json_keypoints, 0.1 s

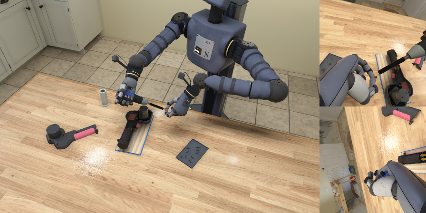R 748 80 296, 59 81 5, 49 -31 -81, 0, tips 37 64 102, 20 39 69, 5 37 69, -9 34 68, -23 32 67. L 554 141 168, 25 -70 -67, -76 -57 32, 0, tips 18 -40 106, 19 -52 107, 6 -45 62, -10 -43 56, -22 -42 51. Base. Camera 1151 725 1016, -49 -52 -70, -73 69 0
{"right": {"points": [677.5, -16.7, 289.3, 743.5, 83.0, 303.9, 753.3, 76.9, 287.7], "thumb": [37.4, 64.4, 101.8], "index": [20.1, 38.9, 68.9], "middle": [5.4, 37.2, 69.1], "ring": [-9.4, 33.7, 68.1], "little": [-22.6, 31.6, 67.2]}, "left": {"points": [523.6, 224.9, 248.5, 546.4, 135.1, 171.5, 561.5, 146.6, 165.2], "thumb": [17.9, -39.7, 105.6], "index": [19.2, -51.8, 107.3], "middle": [6.3, -45.1, 62.3], "ring": [-10.1, -43.4, 55.6], "little": [-21.7, -42.2, 50.7]}, "base": [0.0, 0.0, 0.000]}

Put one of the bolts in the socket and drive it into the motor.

{"right": {"points": [676.6, -16.3, 291.2, 742.4, 83.6, 305.0, 752.2, 77.4, 288.7], "thumb": [34.4, 74.4, 96.9], "index": [20.4, 44.6, 51.4], "middle": [5.3, 44.2, 51.2], "ring": [-10.1, 39.7, 46.7], "little": [-21.7, 38.7, 45.4]}, "left": {"points": [523.4, 224.9, 249.5, 546.3, 135.2, 172.5, 561.5, 146.7, 166.3], "thumb": [19.6, -50.8, 99.4], "index": [22.2, -39.8, 97.3], "middle": [6.3, -44.3, 63.0], "ring": [-10.2, -43.7, 55.3], "little": [-21.1, -41.3, 51.5]}, "base": [-0.2, 0.0, 0.000]}
